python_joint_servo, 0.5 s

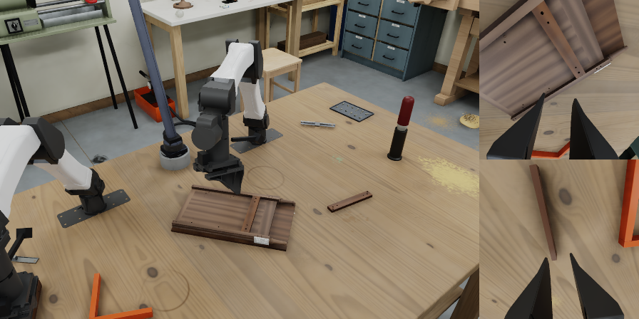R joints -36 33 70 75 89 -15, 363 -530 80, 2 0 -100, 35 94 0, 29. L joints 52 28 70 68 94 -43, 354 -6 122, 20 -15 -97, 97 -7 21, 37. Camera 1027 -464 782, -67 47 -58, 59 81 -2
right.servo_j([-0.625, 0.582, 1.230, 1.308, 1.561, -0.266])
right.gripper.move(0.029)
left.servo_j([0.904, 0.489, 1.216, 1.192, 1.638, -0.757])
left.gripper.move(0.037)

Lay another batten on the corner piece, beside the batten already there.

right.servo_j([-0.676, 0.608, 1.316, 1.204, 1.556, -0.290])
left.servo_j([1.067, 0.257, 1.442, 1.006, 1.714, -1.227])
left.gripper.move(0.042)
